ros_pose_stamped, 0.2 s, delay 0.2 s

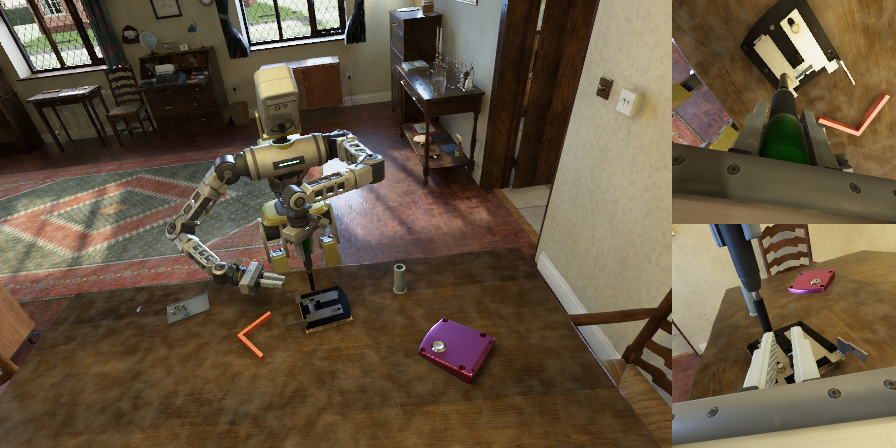R 425 -141 140, 45 89 -13, 89 -45 1, 17. L 440 -40 238, 0 1 -100, 60 -80 0, 35. Base. Camera 1386 -146 987, -80 18 -57, 29 95 -11
right_pose: {position: {x: 0.4253, y: -0.1410, z: 0.1401}, orientation: {x: -0.637, y: -0.399, z: -0.564, w: 0.342}}
right_gripper: {position: 0.0168}
left_pose: {position: {x: 0.4397, y: -0.0398, z: 0.2384}, orientation: {x: -0.950, y: -0.313, z: -0.003, w: 0.003}}
left_gripper: {position: 0.0346}
base: {forward: 0.0000, left: 0.0000, turn_left: 0.000}

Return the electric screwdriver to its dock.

right_pose: {position: {x: 0.4254, y: -0.1405, z: 0.1397}, orientation: {x: -0.638, y: -0.399, z: -0.564, w: 0.341}}
left_pose: {position: {x: 0.4549, y: 0.0469, z: 0.2616}, orientation: {x: -0.930, y: -0.367, z: -0.004, w: 0.004}}
left_gripper: {position: 0.0004}
base: {forward: 0.0001, left: 0.0000, turn_left: 0.000}
